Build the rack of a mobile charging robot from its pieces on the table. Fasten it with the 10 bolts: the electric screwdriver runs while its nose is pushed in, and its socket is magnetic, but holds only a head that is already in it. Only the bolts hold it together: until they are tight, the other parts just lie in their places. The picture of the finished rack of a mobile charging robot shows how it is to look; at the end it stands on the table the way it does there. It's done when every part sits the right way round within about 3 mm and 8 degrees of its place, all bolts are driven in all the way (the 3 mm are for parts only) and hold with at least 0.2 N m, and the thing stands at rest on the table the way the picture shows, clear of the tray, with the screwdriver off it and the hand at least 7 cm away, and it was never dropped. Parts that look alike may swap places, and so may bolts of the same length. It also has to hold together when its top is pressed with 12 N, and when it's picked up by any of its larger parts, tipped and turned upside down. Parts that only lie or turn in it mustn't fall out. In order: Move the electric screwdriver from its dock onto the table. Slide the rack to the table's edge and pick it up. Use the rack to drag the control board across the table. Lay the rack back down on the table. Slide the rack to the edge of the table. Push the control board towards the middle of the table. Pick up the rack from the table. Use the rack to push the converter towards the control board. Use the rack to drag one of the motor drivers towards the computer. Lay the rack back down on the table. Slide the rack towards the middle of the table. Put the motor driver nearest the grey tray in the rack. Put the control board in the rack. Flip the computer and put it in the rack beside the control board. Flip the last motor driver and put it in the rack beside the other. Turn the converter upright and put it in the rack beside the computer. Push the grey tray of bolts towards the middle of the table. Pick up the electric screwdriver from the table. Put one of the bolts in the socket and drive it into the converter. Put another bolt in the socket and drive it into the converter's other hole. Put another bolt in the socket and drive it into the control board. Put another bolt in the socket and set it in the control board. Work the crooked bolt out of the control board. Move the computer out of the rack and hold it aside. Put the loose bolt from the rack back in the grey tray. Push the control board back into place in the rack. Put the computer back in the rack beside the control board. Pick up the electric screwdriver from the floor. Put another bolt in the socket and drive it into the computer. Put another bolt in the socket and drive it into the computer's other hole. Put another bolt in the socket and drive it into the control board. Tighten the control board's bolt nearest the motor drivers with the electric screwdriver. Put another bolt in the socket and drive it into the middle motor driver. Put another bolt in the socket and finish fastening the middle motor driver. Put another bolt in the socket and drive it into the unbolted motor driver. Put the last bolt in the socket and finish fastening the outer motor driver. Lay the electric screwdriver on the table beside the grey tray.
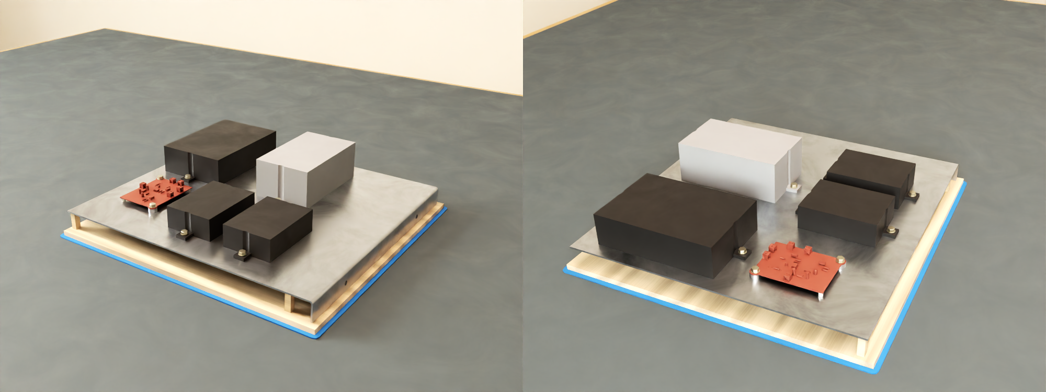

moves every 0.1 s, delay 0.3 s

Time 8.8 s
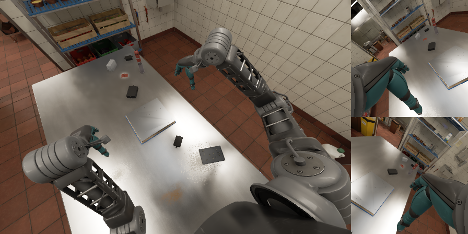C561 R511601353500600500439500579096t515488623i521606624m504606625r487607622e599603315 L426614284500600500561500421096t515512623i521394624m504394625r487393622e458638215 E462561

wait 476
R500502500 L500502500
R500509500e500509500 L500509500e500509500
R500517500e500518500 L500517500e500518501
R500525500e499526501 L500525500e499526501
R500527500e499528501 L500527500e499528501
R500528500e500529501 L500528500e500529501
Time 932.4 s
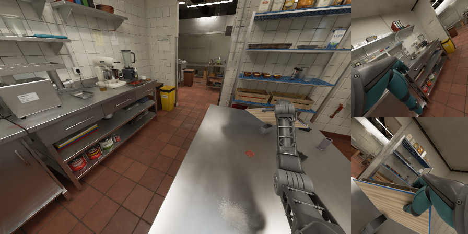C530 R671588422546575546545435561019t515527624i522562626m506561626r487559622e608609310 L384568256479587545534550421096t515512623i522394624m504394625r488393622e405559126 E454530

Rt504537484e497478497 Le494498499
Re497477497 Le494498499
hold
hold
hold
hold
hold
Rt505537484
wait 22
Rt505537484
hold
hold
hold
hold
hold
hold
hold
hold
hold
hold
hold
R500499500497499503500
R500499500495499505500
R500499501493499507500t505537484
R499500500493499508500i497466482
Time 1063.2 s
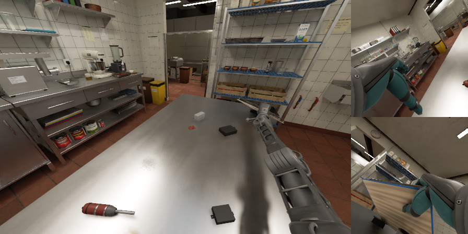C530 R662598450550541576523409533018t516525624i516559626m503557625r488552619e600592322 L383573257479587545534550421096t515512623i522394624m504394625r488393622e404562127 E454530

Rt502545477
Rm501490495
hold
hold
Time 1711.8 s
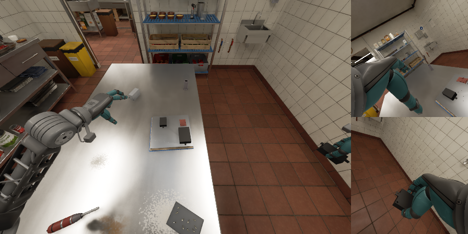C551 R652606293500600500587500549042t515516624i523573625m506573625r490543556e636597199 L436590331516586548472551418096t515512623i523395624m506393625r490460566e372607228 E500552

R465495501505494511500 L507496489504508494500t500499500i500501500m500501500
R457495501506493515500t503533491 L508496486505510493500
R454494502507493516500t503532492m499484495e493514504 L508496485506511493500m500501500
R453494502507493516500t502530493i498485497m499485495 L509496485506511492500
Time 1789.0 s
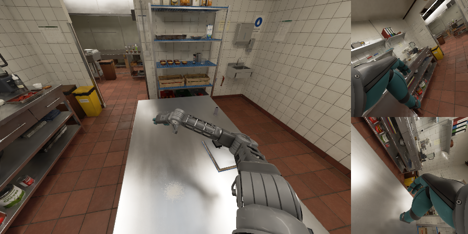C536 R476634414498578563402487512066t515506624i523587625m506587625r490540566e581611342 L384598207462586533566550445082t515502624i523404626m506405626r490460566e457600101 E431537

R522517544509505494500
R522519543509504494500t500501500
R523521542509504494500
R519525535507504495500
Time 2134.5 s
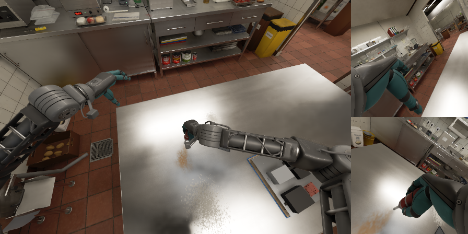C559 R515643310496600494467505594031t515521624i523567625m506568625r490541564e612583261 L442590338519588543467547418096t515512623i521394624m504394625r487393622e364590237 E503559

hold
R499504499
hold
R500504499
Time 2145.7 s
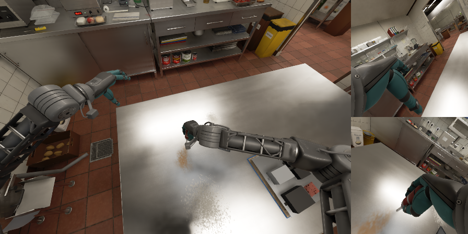C559 R515645310495600494467504594025t515526624i524563625m506568625r490542559e612583261 L442590338519588543467547418096t515512623i521394624m504394625r487393622e364590238 E503559

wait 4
R500500499
R500492499
R500483499
R500474501
R500471502
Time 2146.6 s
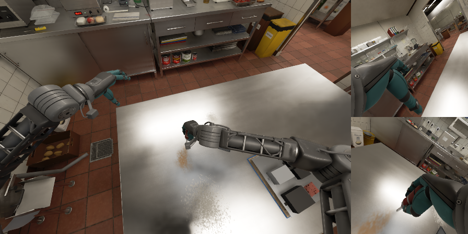C559 R515644310495600493467505594025t515526624i524564625m506568625r490543556e612583261 L442590338519588543467547418096t515512623i521394624m504394625r487393622e364590238 E503559

R500473501
R500477500t504542480
R500486500i496478491
hold
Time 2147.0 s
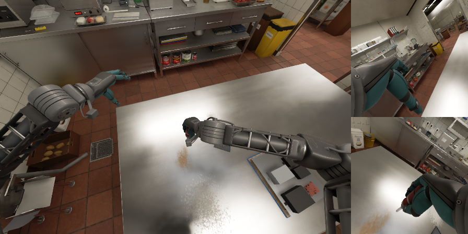C559 R515635310495600493467505594025t516526624i524563625m506568625r490543556e613580261 L442590338519588543467547418096t515512623i521394624m504394625r487393622e364590238 E503559

hold
hold
hold
hold
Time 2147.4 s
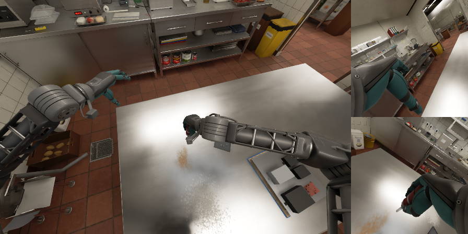C559 R515630310495600493467505594025t515526624i523564625m505568625r490543556e613577262 L442590338519588543467547418096t515512623i521394624m504394625r487393622e364590238 E503559

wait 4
Rt503542480
hold
hold
hold
Rm500475488
hold
Rt504542481
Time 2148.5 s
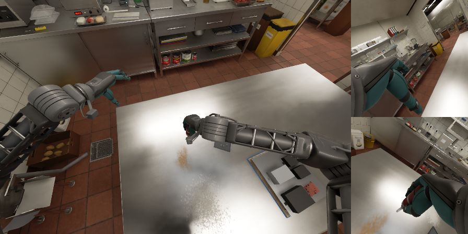C559 R515630310495600493467505594025t515526624i523563625m505568626r490543556e613577262 L442590338519588543467547418096t515512623i521394624m504394625r487393622e364590238 E503559

Rm494476489
Rt508543480
hold
Rm501474487
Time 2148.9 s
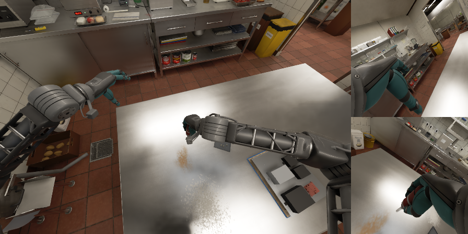C559 R515630310495600493467505594025t512525624i524562625m512568625r490543556e613577262 L442590338519588543467547418096t515512623i521394624m504394625r487393622e364590238 E503559

hold
Rm500475488
Rt507543480m495476489
hold
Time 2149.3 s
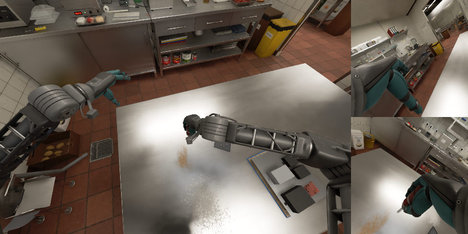C559 R515630310495600493467505594025t514525624i523562625m506568626r490543556e613577262 L442590338519588543467547418096t515512623i521394624m504394625r487393622e364590238 E503559

Rt509543480
Rm495475488
Rt509543480
hold
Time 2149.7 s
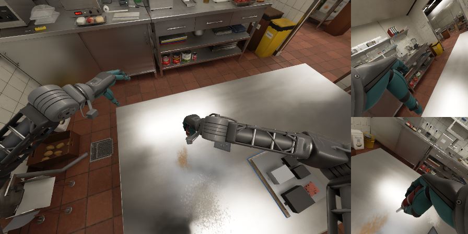C559 R515630310495600493467505594025t513525624i524562625m511568626r490543556e613577262 L442590338519588543467547418096t515512623i521394624m504394625r487393622e364590238 E503559

Rt509543480
hold
Rt509544480
hold
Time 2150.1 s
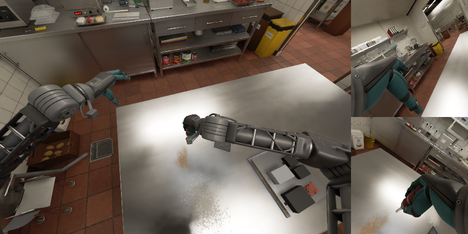C559 R515630310495600493467505594025t514525624i524562625m512568625r490543556e613577262 L442590338519588543467547418096t515512623i521394624m504394625r487393622e364590238 E503559

Rt509544479
Rm493475487
hold
hold
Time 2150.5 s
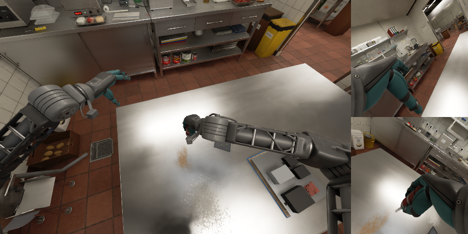C559 R515630310495600493467505594025t515524624i524562625m512567626r490543556e613577262 L442590338519588543467547418096t515512623i521394624m504394625r487393622e364590238 E503559

Rt503543480m501479489
Rt499542481
Rt497541481
hold
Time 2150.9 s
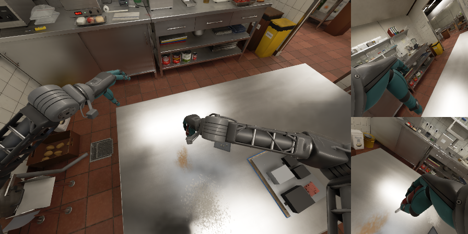C559 R515630310495600493467505594023t523526624i523563625m502564625r490543556e613577262 L442590338519588543467547418096t515512623i521394624m504394625r487393622e364590238 E503559

Rt496542481
hold
Rt496542481m501479489
Rm501478489
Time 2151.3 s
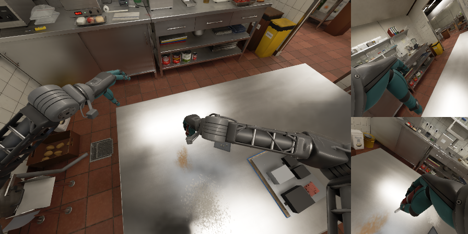C559 R515630310495600493467505594023t522526624i523563625m504565625r490543556e613577262 L442590338519588543467547418096t515512623i521394624m504394625r487393622e364590238 E503559

hold
hold
Rt498542480
hold
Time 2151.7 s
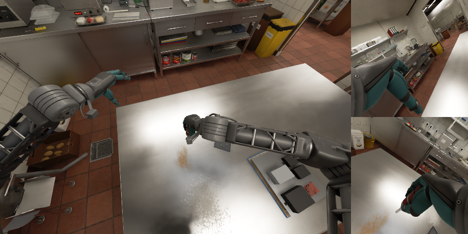C559 R515630310495600493467505594024t519525624i523562625m503566625r490543556e613577262 L442590338519588543467547418096t515512623i521394624m504394625r487393622e364590238 E503559

Rt497542480
Rm502477488
hold
Rm502476488
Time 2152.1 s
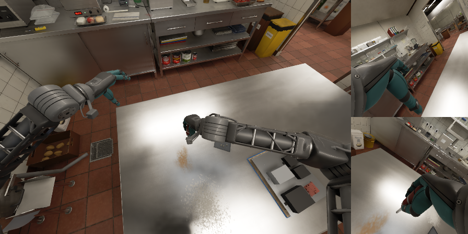C559 R515630310495600493467505594024t518525624i523562625m503566625r490543556e613577262 L442590338519588543467547418096t515512623i521394624m504394625r487393622e364590238 E503559

Rt500542481
hold
Ri497481492
hold
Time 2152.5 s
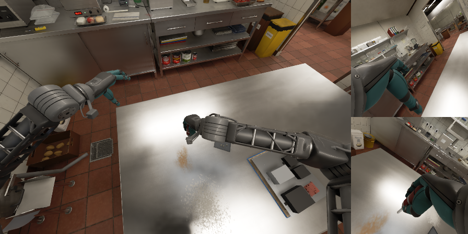C559 R515630310495600493467505594024t515525624i523561625m504567625r490544556e613577262 L442590338519588543467547418096t515512623i521394624m504394625r487393622e364590238 E503559

hold
hold
hold
hold
hold
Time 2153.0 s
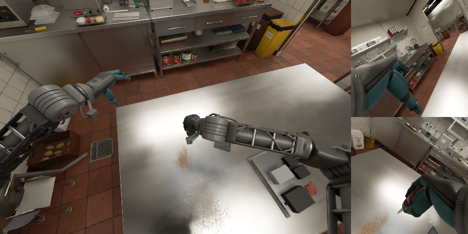C559 R515630310495600493467505594024t513525624i523561625m504567625r490544556e613577262 L442590338519588543467547418096t515512623i521394624m504394625r487393622e364590238 E503559

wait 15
Ri497480491
hold
hold
hold
Ri499481492
Rt504543481
hold
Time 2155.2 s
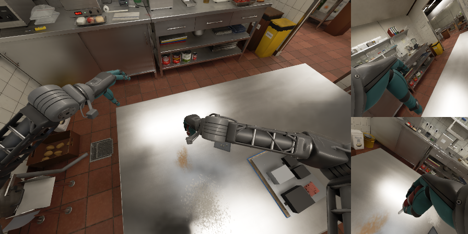C559 R515630310495600493467505594025t512525624i521561624m504567625r490544556e613577262 L442590338519588543467547418096t515512623i521394624m504394625r487393622e364590238 E503559

Ri498481491
hold
hold
Rt505543481
Rm501475487
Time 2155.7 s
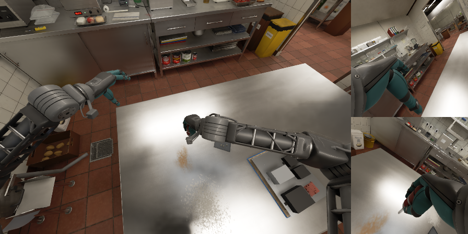C559 R515630310495600493467505594024t512525624i524560624m504567625r490544556e613577262 L442590338519588543467547418096t515512623i521394624m504394625r487393622e364590238 E503559

hold
Ri496482492m500475488
Rt506543481m498476489
hold
Rt508543481m499475488
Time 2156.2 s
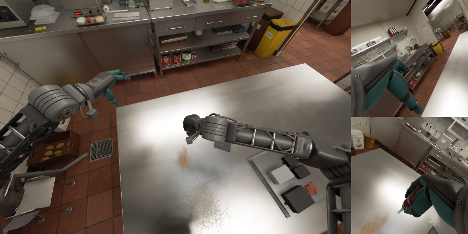C559 R515630310495600493467505594024t511525624i524559624m507568625r490544556e613577262 L442590338519588543467547418096t515512623i521394624m504394625r487393622e364590238 E503559

Rm501474487
hold
hold
Rm503473486
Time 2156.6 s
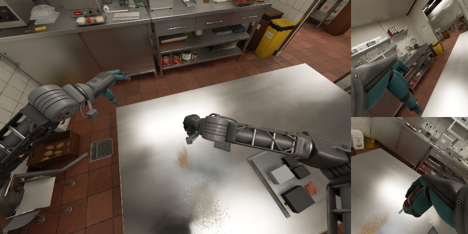C559 R515630310495600493467505594024t511525624i523560624m504568625r490543556e613577262 L442590338519588543467547418096t515512623i521394624m504394625r487393622e364590238 E503559

hold
Rm502474487
Rt506543480m497477489
Rt507543480
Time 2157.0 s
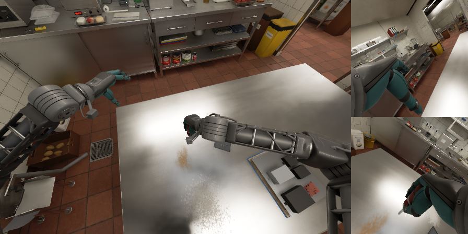C559 R515630310495600493467505594024t513525624i522560624m503567625r490543556e613577262 L442590338519588543467547418096t515512623i521394624m504394625r487393622e364590238 E503559

Rm499475488
Ri498482492
Rm501474487
Rm505474486
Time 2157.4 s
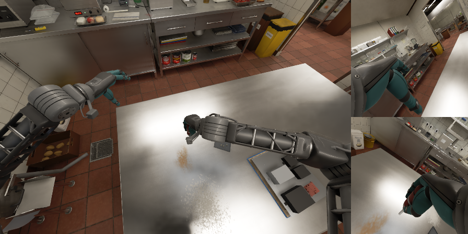C559 R515630310495600493467505594024t512525624i522560624m505567625r490543556e613577262 L442590338519588543467547418096t515512623i521394624m504394625r487393622e364590238 E503559

Rt503542480m502475487
Rm498478489
hold
Ri498484493m494482492
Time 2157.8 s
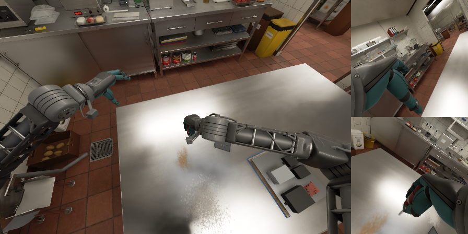C559 R515630310495600493467505594022t515525624i522559624m508566625r490543556e613577262 L442590338519588543467547418096t515512623i521394624m504394625r487393622e364590238 E503559

Rt505542480m495480491
Ri499484493
Ri500484493m497478489
Rt506542480m496479490
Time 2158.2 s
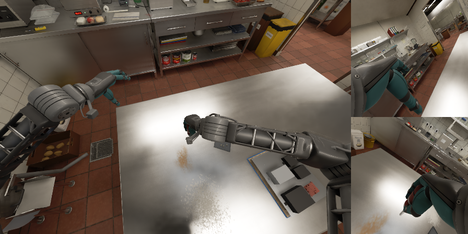C559 R515630310495600493467505594022t514526624i521559624m510566625r489543556e613577262 L442590338519588543467547418096t515512623i521394624m504394625r487393622e364590238 E503559

hold
Rm496478490
Ri498489495m499476488
hold
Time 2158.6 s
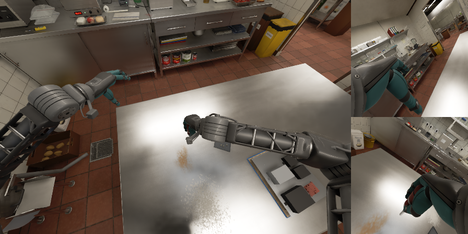C559 R515630310495600493467505594020t514526624i523557623m510566625r489543556e613577262 L442590338519588543467547418096t515512623i521394624m504394625r487393622e364590238 E503559

Ri497489495m494479490
hold
Rt507541481
Rt507544479i498485494m496472487
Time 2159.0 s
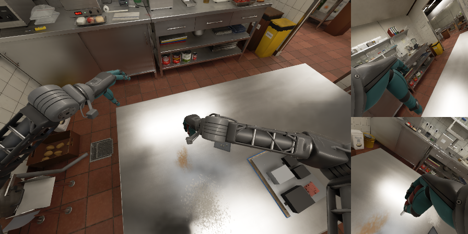C559 R515630310495600493467505594018t514527624i523555622m512566624r489543555e613578262 L442590338519588543467547418096t515512623i521394624m504394625r487393622e364590238 E503559

hold
hold
hold
hold
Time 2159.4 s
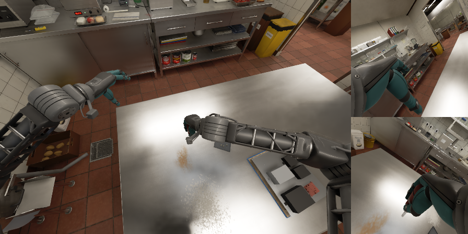C559 R515630310495600493467505594018t515529624i521556623m508566625r489543555e613578262 L442590338519588543467547418096t515512623i521394624m504394625r487393622e364590238 E503559

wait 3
Ri499486494
Rm495473486
Rt506544478
hold
Rm497471485
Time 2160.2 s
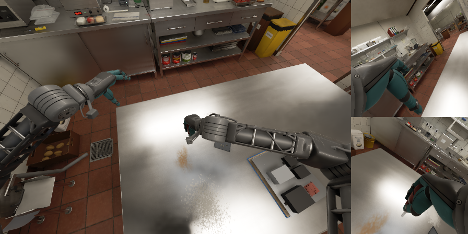C559 R515630310495600493467505594017t515528624i522555623m510565625r489543555e613578262 L442590338519588543467547418096t515512623i521394624m504394625r487393622e364590238 E503559

Ri498490495
hold
hold
hold
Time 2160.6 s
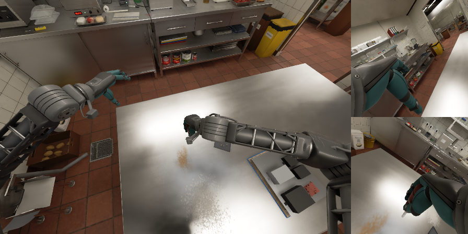C559 R515630310495600493467505594015t516529624i523552623m507566625r490543555e613578262 L442590338519588543467547418096t515512623i521394624m504394625r487393622e364590238 E503559

Rm497471484
hold
hold
hold
hold
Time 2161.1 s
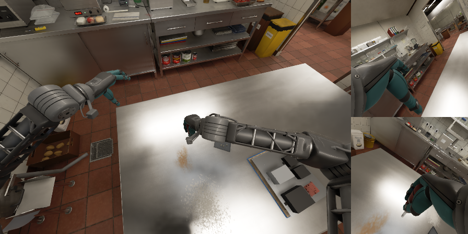C559 R515630310495600493467505594015t516529624i523552623m508566625r490543555e613578262 L442590338519588543467547418096t515512623i521394624m504394625r487393622e364590238 E503559

Ri498491496
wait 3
Rt504543478
hold
Ri497492496
hold
R500502500t503538483i498495498m497475488
R500509501t502530488i500498499m497479490
R500516500t501523492i501502501m500481492
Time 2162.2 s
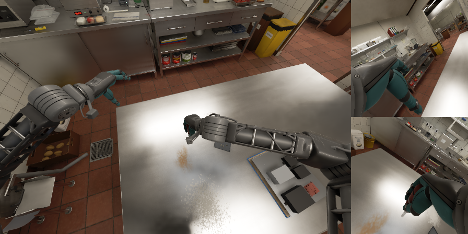C559 R515630310495600493467505594015t516529624i523553623m508566625r490543555e613578262 L442590338519588543467547418096t515512623i521394624m504394625r487393622e364590238 E503559

R500520500t497517495i501504502m505483493
R500520500t495514496i500504502m502485494
R500518500t494513496i500503501m500486495
R500512500t494513496m499487495
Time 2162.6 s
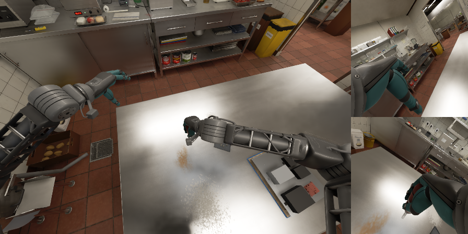C559 R515635310495600493467505594015t519530624i523554624m505566626r490543556e613579261 L442590338519588543467547418096t515512623i521394624m504394625r487393622e364590238 E503559

R500505500t495512496i500497498m499488495
Rt497511497m500488496
Ri500498499
Rt498511497m499489496
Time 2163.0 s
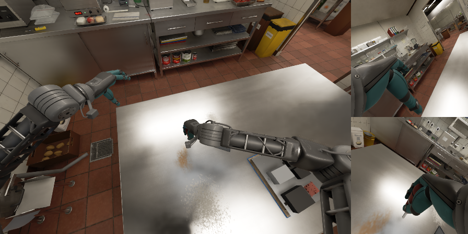C559 R515642310495600493467505594019t516527625i523557625m507566626r490543556e612583261 L442590338519588543467547418096t515512623i521394624m504394625r487393622e364590238 E503559

Ri500501500
Rm499489495
hold
R500500501t500510498
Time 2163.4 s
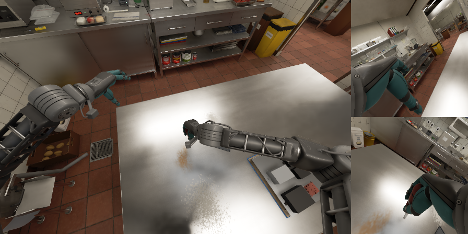C559 R515642310495600493467505594018t514527625i523555624m507565626r490543556e612583261 L442590338519588543467547418096t515512623i521394624m504394625r487393622e364590238 E503559

R500502501m499489496
R500504500
R500504500
R500504500e499498501
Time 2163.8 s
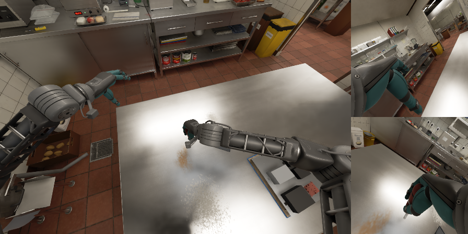C559 R515642310495600493467505594019t514527625i523556623m507565626r490543556e612583261 L442590338519588543467547418096t515512623i521394624m504394625r487393622e364590238 E503559

R500504500
R500503501
R500503500
R501499500
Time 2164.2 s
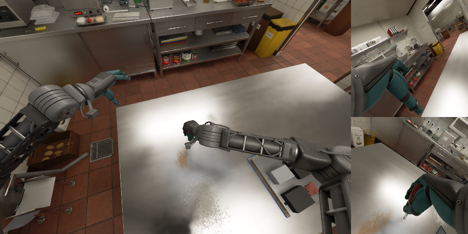C559 R515645310495600493467505594019t514527625i523556623m507565626r490543556e612584261 L442590338519588543467547418096t515512623i521394624m504394625r487393622e364590238 E503559

hold
hold
hold
hold
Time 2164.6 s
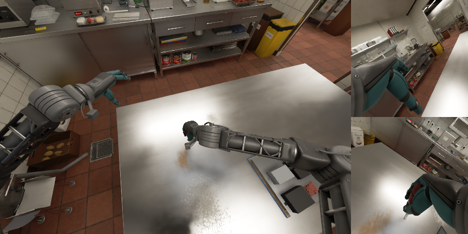C559 R515645310495600493467505594018t515527625i523556623m507565626r490543556e612584261 L442590338519588543466547418096t515512623i521394624m504394625r487393622e364590237 E503559

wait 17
Rt500510498
hold
hold
hold
hold
